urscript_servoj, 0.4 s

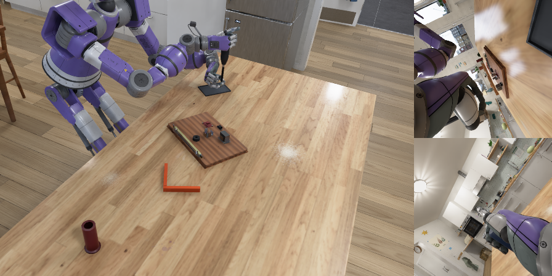R joints 87 -4 -66 90 -24 -48 156, 580 263 1110, 35 93 8, 93 -35 6, 0, tips 65 95 80, 21 36 77, 5 34 74, -11 32 72. L joints 40 23 9 92 97 -72 -153, 567 198 872, 90 -38 -19, 39 92 -2, 0, tips 18 -39 106, 19 -52 108, 6 -45 63, -11 -43 56. Torso joints 382. Base. Camera 1054 -1205 1717, -28 74 -62, 91 41 8
servoj([1.5186, -0.0625, -1.1588, 1.5622, -0.4124, -0.8375, 2.7295]) # right
rq_move(255) # right
set_thumb([0.065, 0.095, 0.080]) # right
set_index([0.021, 0.036, 0.077]) # right
set_middle([0.005, 0.034, 0.074]) # right
set_ring([-0.011, 0.032, 0.072]) # right
servoj([0.7031, 0.4037, 0.1603, 1.6119, 1.6986, -1.2504, -2.6634]) # left
rq_move(255) # left
set_thumb([0.018, -0.039, 0.106]) # left
set_index([0.019, -0.052, 0.108]) # left
set_middle([0.006, -0.045, 0.063]) # left
set_ring([-0.011, -0.043, 0.056]) # left
set_torso([0.382])
set_base([0.000, 0.000, 0.0000])

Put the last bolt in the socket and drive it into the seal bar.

servoj([1.5230, -0.0618, -1.1601, 1.5645, -0.4035, -0.8433, 2.7220]) # right
set_thumb([0.064, 0.095, 0.080]) # right
set_index([0.022, 0.039, 0.070]) # right
set_middle([0.005, 0.037, 0.068]) # right
set_ring([-0.011, 0.034, 0.067]) # right
servoj([0.7111, 0.4152, 0.1648, 1.6250, 1.7005, -1.2537, -2.6391]) # left
set_thumb([0.018, -0.044, 0.104]) # left
set_index([0.020, -0.048, 0.105]) # left
set_middle([0.006, -0.044, 0.063]) # left
set_base([0.000, 0.000, -0.0001])
